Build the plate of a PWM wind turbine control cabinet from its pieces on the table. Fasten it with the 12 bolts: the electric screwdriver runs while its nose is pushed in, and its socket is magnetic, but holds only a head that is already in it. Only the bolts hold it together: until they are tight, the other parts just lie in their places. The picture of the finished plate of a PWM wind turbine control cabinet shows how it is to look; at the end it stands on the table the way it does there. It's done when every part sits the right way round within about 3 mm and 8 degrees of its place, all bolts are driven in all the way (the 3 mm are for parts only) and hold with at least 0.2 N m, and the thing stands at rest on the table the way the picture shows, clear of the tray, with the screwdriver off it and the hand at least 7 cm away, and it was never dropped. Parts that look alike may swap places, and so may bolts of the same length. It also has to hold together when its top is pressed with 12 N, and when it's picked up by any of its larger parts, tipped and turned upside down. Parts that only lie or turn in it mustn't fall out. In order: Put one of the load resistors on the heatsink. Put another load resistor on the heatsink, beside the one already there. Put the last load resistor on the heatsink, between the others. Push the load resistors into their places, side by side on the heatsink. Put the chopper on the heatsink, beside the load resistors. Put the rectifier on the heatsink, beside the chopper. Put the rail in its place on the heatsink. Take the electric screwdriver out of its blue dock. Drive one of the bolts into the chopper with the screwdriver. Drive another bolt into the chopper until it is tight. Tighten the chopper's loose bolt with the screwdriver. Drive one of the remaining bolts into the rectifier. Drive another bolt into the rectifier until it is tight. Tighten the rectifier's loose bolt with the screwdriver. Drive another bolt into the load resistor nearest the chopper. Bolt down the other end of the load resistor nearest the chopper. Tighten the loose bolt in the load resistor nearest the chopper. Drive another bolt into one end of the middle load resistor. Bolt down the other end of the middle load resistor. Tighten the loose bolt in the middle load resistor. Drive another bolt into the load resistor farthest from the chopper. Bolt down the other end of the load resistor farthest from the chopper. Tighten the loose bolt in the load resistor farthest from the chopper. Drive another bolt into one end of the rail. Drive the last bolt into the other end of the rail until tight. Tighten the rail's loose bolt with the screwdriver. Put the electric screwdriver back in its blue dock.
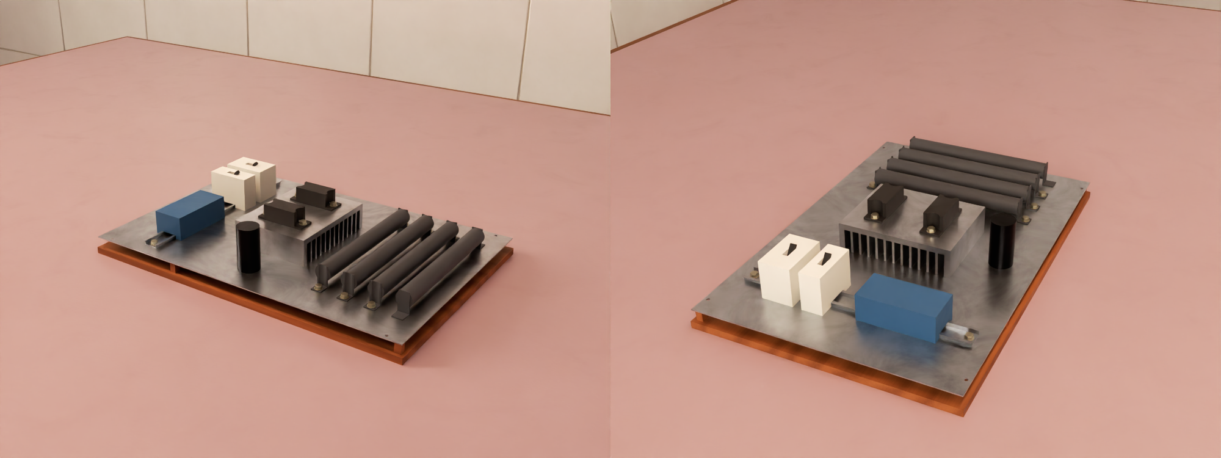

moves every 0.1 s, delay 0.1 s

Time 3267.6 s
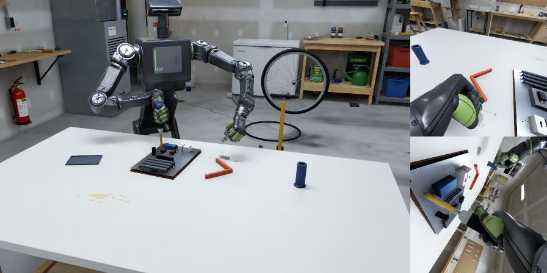C521 R434640652455527415589504454000t565597578i521530570m505529560r489528555l473537570e361626692 L518656639437577492474490596000t521456580i517453624m506456574r490460566l478462560e547594740

hold
hold
hold
hold
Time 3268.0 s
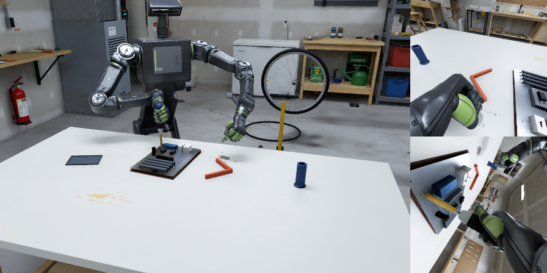C521 R434640652455527415589504454000t565597578i521530570m505529560r489528555l473537570e361626692 L518656639437577492474490596000t521456580i517453624m506456574r490460566l478462560e547594740

hold
hold
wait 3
R500498502
R500496502
